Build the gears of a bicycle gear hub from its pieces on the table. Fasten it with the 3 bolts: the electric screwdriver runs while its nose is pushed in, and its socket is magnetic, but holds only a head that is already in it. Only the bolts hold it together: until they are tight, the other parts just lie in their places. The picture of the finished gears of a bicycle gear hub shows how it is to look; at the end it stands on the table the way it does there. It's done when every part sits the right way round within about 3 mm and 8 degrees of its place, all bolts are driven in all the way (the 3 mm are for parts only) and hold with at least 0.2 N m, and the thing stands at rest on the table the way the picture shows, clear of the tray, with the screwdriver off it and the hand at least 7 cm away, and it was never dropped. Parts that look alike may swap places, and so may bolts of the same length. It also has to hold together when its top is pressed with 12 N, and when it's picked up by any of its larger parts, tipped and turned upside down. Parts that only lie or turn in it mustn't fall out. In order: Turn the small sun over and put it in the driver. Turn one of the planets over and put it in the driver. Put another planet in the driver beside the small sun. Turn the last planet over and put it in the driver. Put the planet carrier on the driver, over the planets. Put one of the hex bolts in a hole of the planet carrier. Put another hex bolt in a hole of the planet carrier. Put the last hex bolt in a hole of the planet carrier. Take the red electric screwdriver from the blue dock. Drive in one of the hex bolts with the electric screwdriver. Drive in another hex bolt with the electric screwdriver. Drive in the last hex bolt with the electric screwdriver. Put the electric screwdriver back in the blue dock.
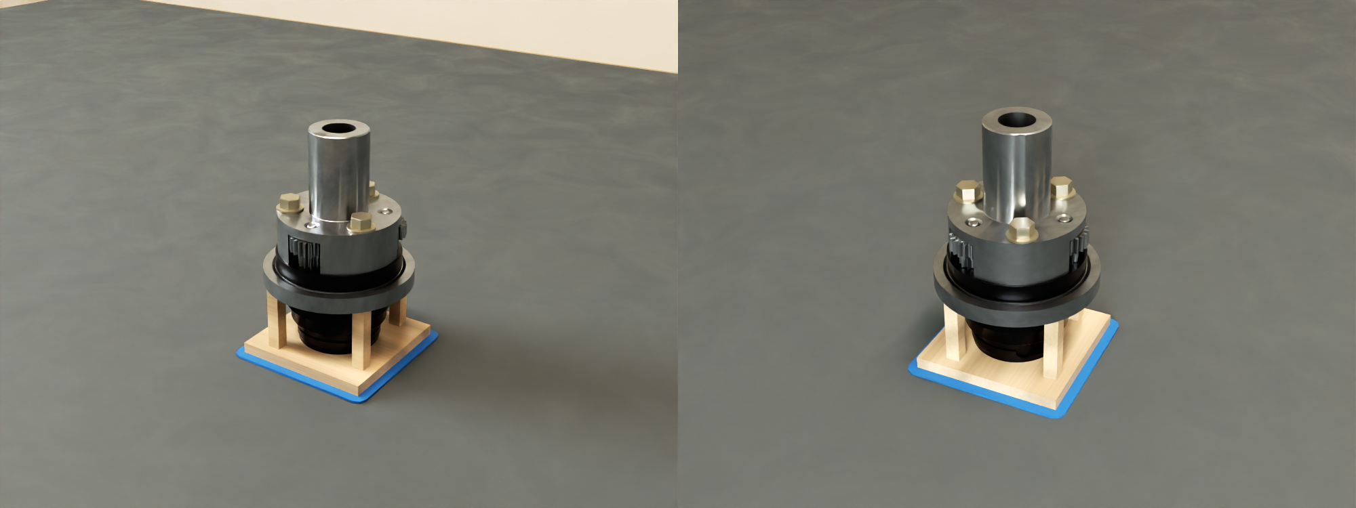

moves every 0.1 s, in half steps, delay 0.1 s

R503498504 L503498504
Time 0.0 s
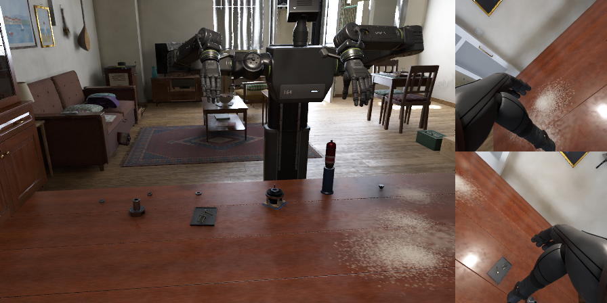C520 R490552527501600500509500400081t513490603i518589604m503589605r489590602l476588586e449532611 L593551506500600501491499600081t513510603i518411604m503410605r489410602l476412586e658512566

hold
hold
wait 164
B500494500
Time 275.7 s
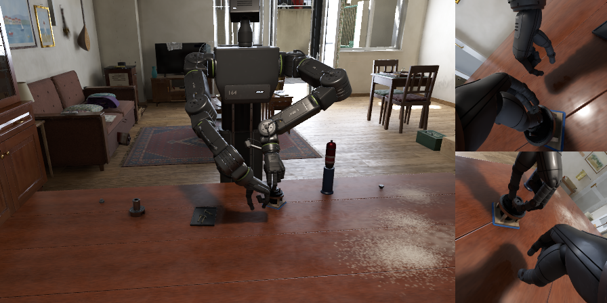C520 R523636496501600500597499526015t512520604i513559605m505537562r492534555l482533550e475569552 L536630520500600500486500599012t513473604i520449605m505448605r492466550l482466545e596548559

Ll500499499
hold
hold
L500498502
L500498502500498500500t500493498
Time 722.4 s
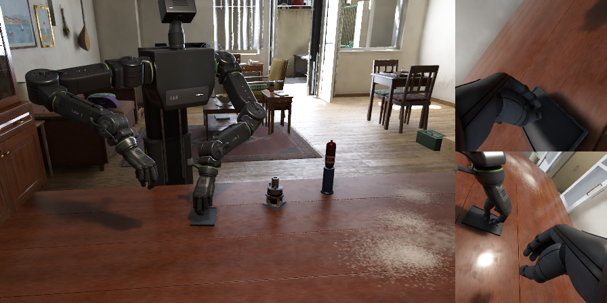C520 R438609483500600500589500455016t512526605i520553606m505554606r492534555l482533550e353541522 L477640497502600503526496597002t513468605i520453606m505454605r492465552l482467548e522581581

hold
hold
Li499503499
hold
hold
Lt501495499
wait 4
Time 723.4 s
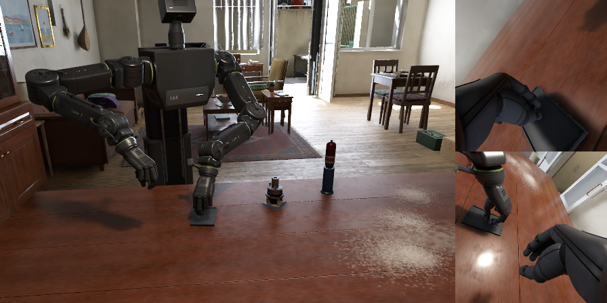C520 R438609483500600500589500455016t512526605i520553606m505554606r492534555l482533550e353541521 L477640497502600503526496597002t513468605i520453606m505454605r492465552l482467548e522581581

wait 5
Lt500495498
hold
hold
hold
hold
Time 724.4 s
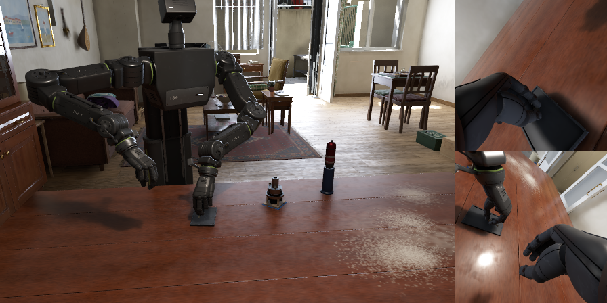C520 R438609483500600500589500455016t512526605i520553606m505554606r492534555l482533550e353541521 L477640497502600503526496597002t513468605i520453606m505454605r492465552l482467548e522581581

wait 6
Lt500495499
hold
hold
hold
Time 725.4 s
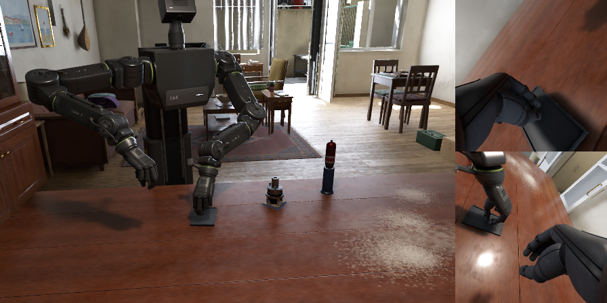C520 R438609483500600500589500455016t512526605i520553606m505554606r492534555l482533550e353541521 L477640497502600503526496597002t513468605i520453606m505454605r492465552l482467548e522581581

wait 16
L500494502
L500486502
L505478503500498502500
L509468505501494506500
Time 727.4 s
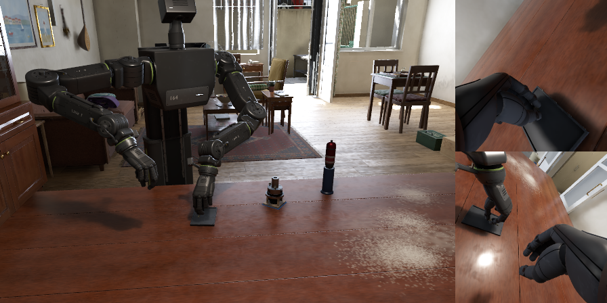C520 R438609483500600500589500455016t512526605i520553606m505554606r492534555l482533550e353541521 L477639497502600503526496597002t513468605i520453606m505454605r492465552l482467548e522581581

L517464507504488511500
L524462512505482517500
L531466517508474523500
L538470520511470527500
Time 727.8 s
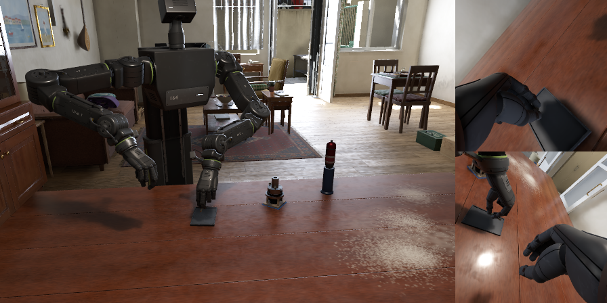C520 R438609483500600500589500455016t512526605i520553606m505554606r492534555l482533550e353541521 L480633498493600506517496598002t513468605i520453606m505454605r492465552l482467548e527580583

R505500503 L541472524511466529500
R513500504 L542474523511466531500
R530500507500498500500 L544476523511464531500
R552500509500496500500t500501500i500499500m500498500 L546478523511464531500
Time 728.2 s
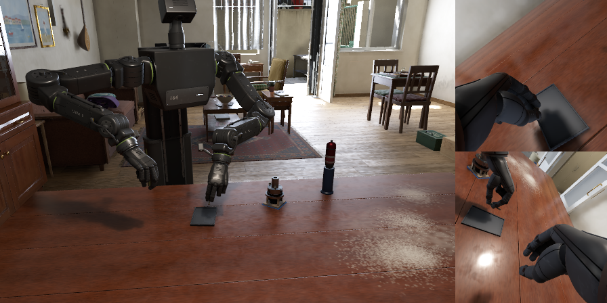C520 R439610483500600500589500455016t512526605i520553606m505554606r492534555l482533550e353541521 L485629501477597509501491600002t513468605i520453606m505454605r492465552l482467548e531581587

R578502515500492500500t500495500i500504500m500504500 L546476523511464531500
R601506521500490498500t500492500i500507500m500507500 L546476523511464531500e532502533
R615506523498488498500 L547476525514466532500
R622506524498488498500 L547476525512466533500
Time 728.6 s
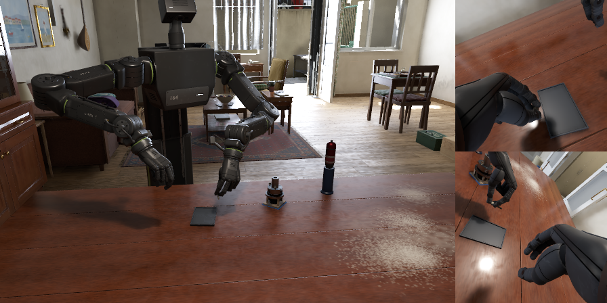C520 R452610485501600501591500459025t512520605i520558606m505558606r492534555l482533550e360544515 L492626504459591508483484597002t513468605i520453606m505454605r492465552l482467548e536583593

R625504521498488500500 L549476526511464531500
R627502519500488500500e611524451 L547478527511464531500
R631502520500488500500 L545480527513464530500
R636504526498488498500 L545480525511466531500
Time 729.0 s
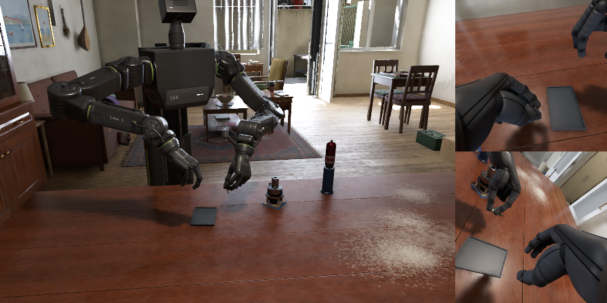C520 R472612488500600500594500466030t512518605i520560606m505561606r492534555l482533550e376549507 L499622508443582504468473591002t513468605i520453606m505454605r492465552l482467548e541584599

R637506528498488498500 L545480525512466533500
R637506528498488498500e630520480 L545478525512464533500
R636506526500488498500 L545478527511464531500
R636506526500488498500 L543478529511464531500
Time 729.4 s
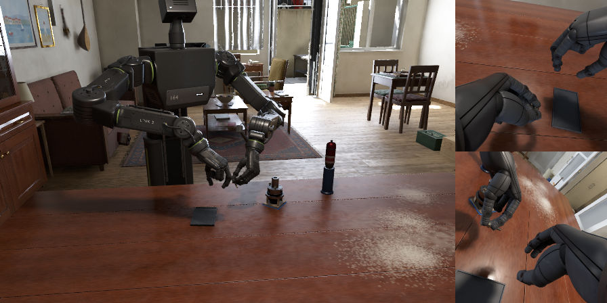C520 R494613492500600500596500472030t512518605i520560606m505561606r492534555l482533550e396552501 L506618511429570497457460581002t513468605i520453606m505454605r492465552l482467548e544585605

R636506524498488498500 L543478529511466531500
R634506522498488498500 L543478527511466531500
R629506521498488498500 L543478525511464531500
R625506519498488498500e632506534 L539480526512464533500
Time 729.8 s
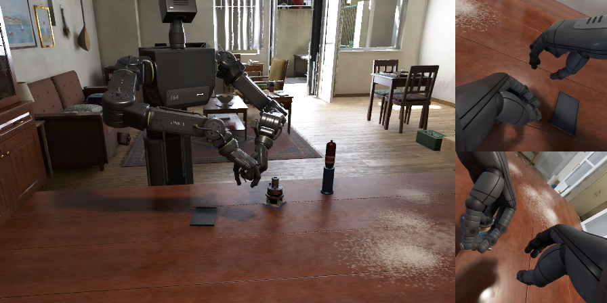C520 R516614495500600500598500479030t512518605i520560606m505561606r492534555l482533550e417555502 L513614515420558486450448569002t513468605i520453606m505454605r492465552l482467548e547586612

R625508521498488498500 L539482526512464533500
R628510523498488498500 L539484528512466533500
R621510522498488498500 L541486528511466531500
R611510522498490498500 L541490528511466531500
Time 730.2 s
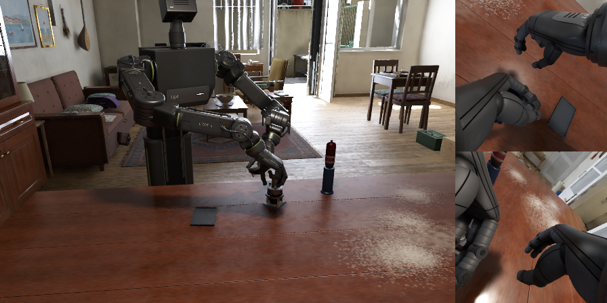C520 R539616499500600500599500487030t512518605i520560606m505561606r492534555l482533550e444557511 L520611519414543471448433553002t513468605i520453606m505454605r492465552l482467548e549586621

R588506518498492498500 L541492528511464531500
R565502513498494498500 L541492526511464531500
R538500510 L541490526511464531500
R517500505 L539490526513464530500
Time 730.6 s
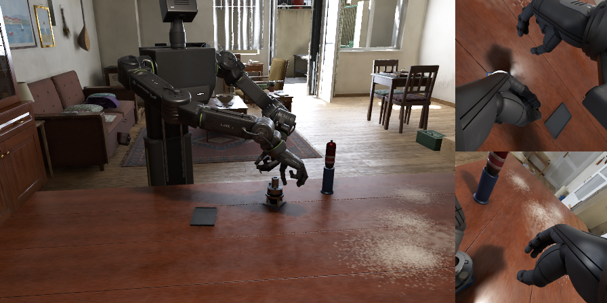C520 R552617501500600500600500491030t512518605i520560606m505561606r492534555l482533550e457558521 L527609523415532458451422540002t513468605i520453606m505454605r492465552l482467548e550587626

R504500501500500498500 L537492526513466530500
L537494524511466531500e510500535
L537498526511464531500
L537500528511464531500
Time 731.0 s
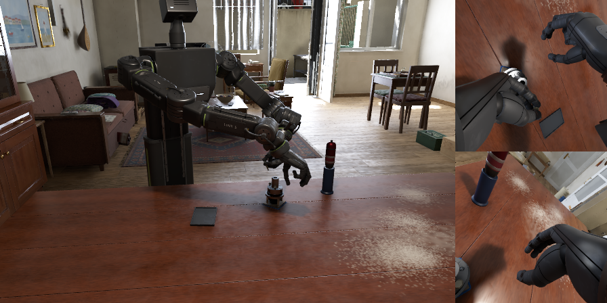C520 R553617501501600500600499491030t512518605i520560606m505561606r492534555l482533550e461558525 L533608526420521443459412525002t513468605i520453606m505454605r492465552l482467548e551587632

L537502528511464531500
L537506526511464531500
L535508525511464531500
L535508525511464531500
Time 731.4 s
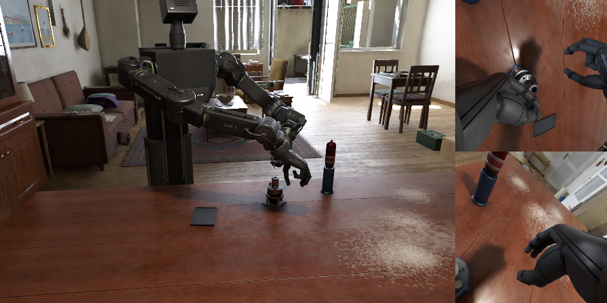C520 R553617501501600500600499491030t512518605i520560606m505561606r492534555l482533550e460558524 L541609530432511427473404510002t513468605i520453606m505454605r492465552l482467548e551587640

L535510525511466531500
L533514527511466531500
L533518527511466531500
L533524525511464531500
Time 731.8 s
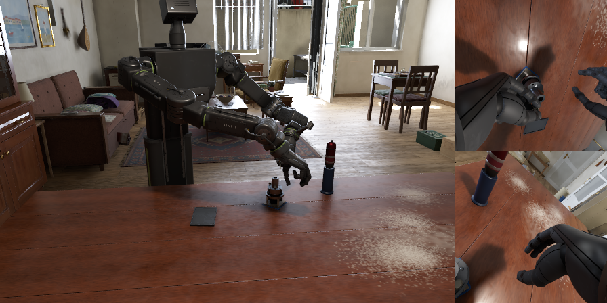C520 R553617501501600500600499491030t512518605i520560606m505561606r492534555l482533550e460558524 L547610534444506417487401501002t513468605i520453606m505454605r492465552l482467548e551587643

L528530522511468527500
L523536514510472523500
L513540506507480517500
L503538493
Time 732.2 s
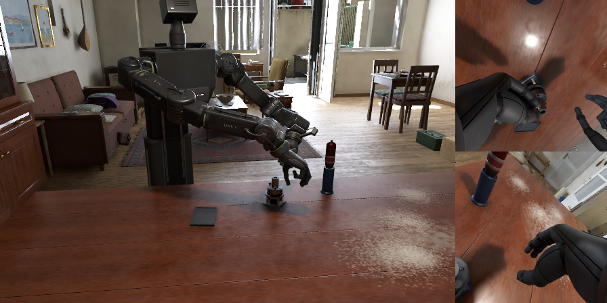C520 R553617501501600500600499491030t512518605i520560606m505561606r492534555l482533550e460558524 L552615536458504409503400495002t513468605i520453606m505454605r492465552l482467548e549588647

L493532481503494506500
L487524470
L483514462
L483508460500498500500
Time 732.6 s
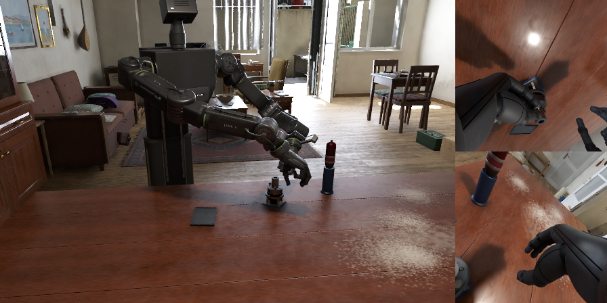C520 R553617501501600500600499491030t512518605i520560606m505561606r492534555l482533550e460558524 L552621533462504408507400493002t513468605i520453606m505454605r492465552l482467548e547591645

L484502466
L488502476
hold
L495498495
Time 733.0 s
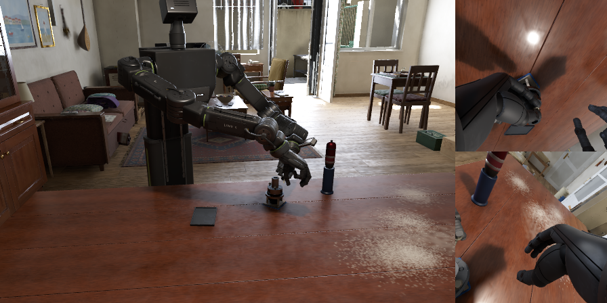C520 R553617501501600500600499491030t512518605i520560606m505561606r492534555l482533550e460558524 L550622528462504407507400493002t513468605i520453606m505454605r492465552l482467548e546593640

L496498499
hold
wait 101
L496500501498500502500
L496500501495500505500
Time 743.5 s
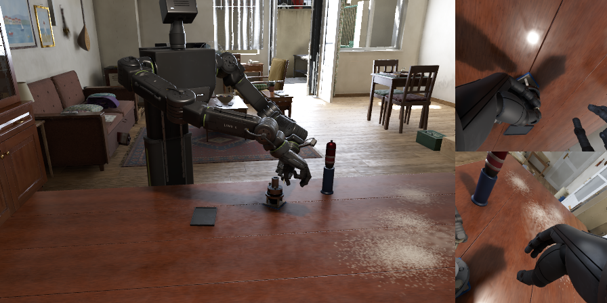C520 R553617501501600500600499491030t512518605i520560606m505561606r492534555l482533550e460558524 L549622527462504407507400493002t513468605i520453606m505454605r492465552l482467548e546593639

L494504499490500512500
L492506499485498519500
L489508498482498525500
L489508498478498528500
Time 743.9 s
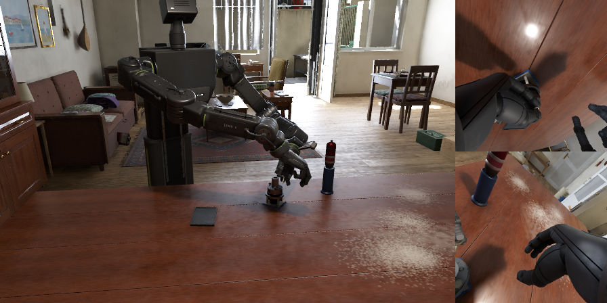C520 R553617501501600500600499491030t512518605i520560606m505561606r492534555l482533550e460558524 L549622527463494407516401500002t513468605i520453606m505454605r492465552l482467548e543595639

L489508498478498528500
L492506499480498526500
L492506499485498521500
L492504501490498514500
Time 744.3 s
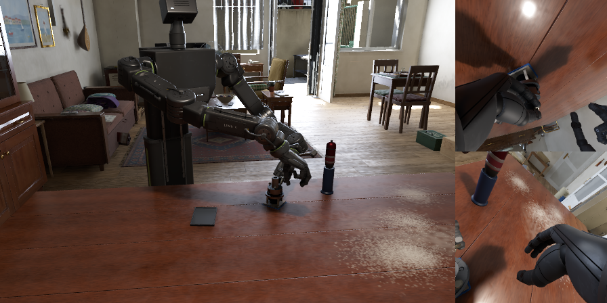C520 R553617501501600500600499491030t512518605i520560606m505561606r492534555l482533550e460558524 L548623527465480408529405510002t513468605i520453606m505454605r492465552l482467548e539598638

L494504501
hold
hold
hold
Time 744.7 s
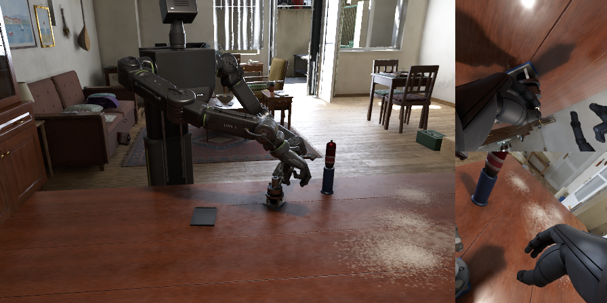C520 R553617501501600500600499491030t512518605i520560606m505561606r492534555l482533550e461558524 L547624527467475409533407513002t513468605i520453606m505454605r492465552l482467548e537600638

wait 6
L498498500500500502500
hold
hold
L500498502
hold
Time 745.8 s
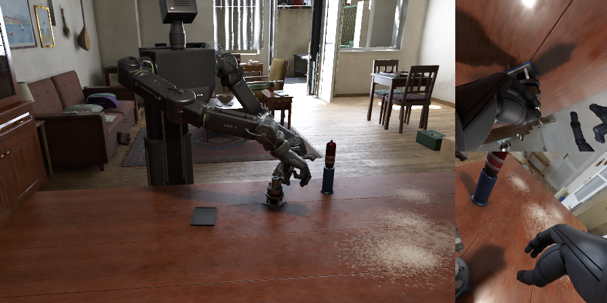C520 R553617501501600500600499491030t512518605i520560606m505561606r492534555l482533550e461558524 L547624527467475409534407513002t513468605i520453606m505454605r492465552l482467548e537600638

L503500504
hold
L500500502
L500500502
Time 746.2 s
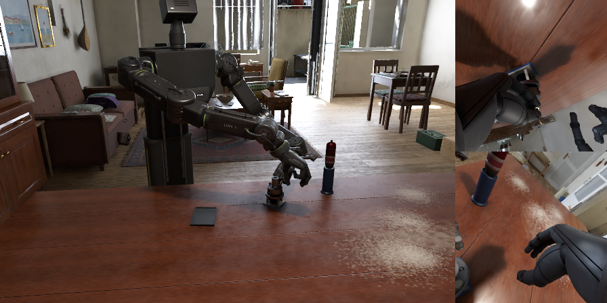C520 R553617501501600500600499491030t512518605i520560606m505561606r492534555l482533550e461558524 L548624527468475409534407513002t513468605i520453606m505454605r492465552l482467548e537600638

L500498502
L500498502500500498500
L498498502501500496500
L496498501503500493500
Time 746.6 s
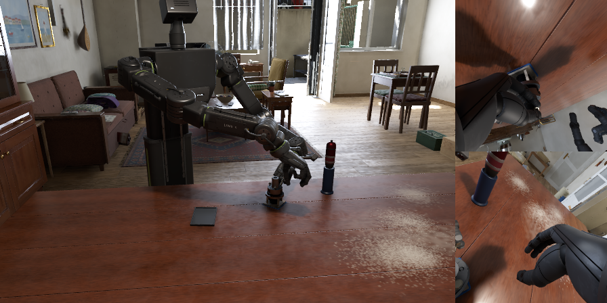C520 R553617501501600500600499491030t512518605i520560606m505561606r492534555l482533550e460558524 L548624527467475409534407513002t513468605i520453606m505454605r492465552l482467548e537600638

L496498501503500493500
L496498499505500491500
L496498499505500491500i500502499
L494498499506500489500
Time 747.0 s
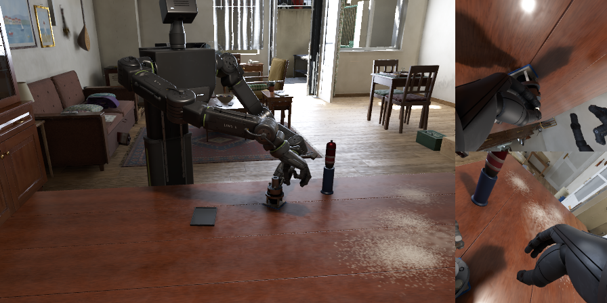C520 R553617501501600500600499491030t512518605i520560606m505561606r492534555l482533550e461558524 L548624527466478408530405511002t513468605i520453606m505454605r492465552l482467548e538599638

L494498499506500489500
L494498499506502489500m500501500
L493498497506502489500
L493498497508502486500t501493498
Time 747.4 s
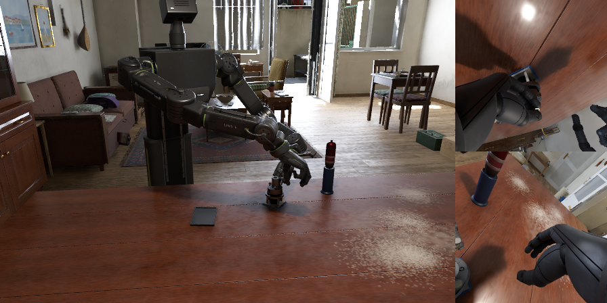C520 R553617501501600500600499491030t512518605i520560606m505561606r492534555l482533550e461558524 L548624527465483408525403508002t512469605i520454605m505454605r492465552l482467548e539598639

L493496497508500485500
L493494497509500484500
L496492499508500485500m500502499
L496494499506500489500
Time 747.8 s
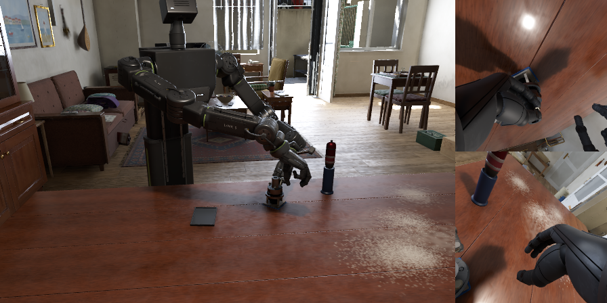C520 R553617501501600500600499491030t512518605i520560606m505561606r492534555l482533550e461558524 L547624526464490407517401504002t513468605i520453605m505454606r492465552l482467548e541597639

hold
hold
hold
hold
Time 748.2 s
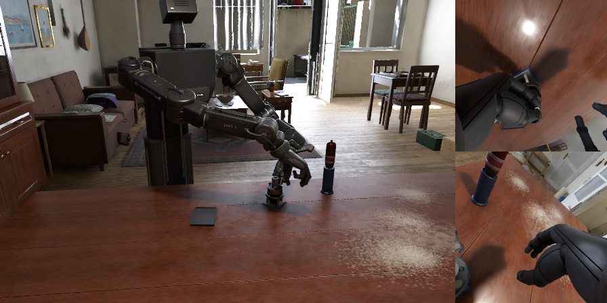C520 R553617501501600500600499491030t512518605i520560606m505561606r492534555l482533550e460558524 L547624526463494407513401502002t513468605i520453605m505454606r492465552l482467548e542596639

hold
hold
hold
hold
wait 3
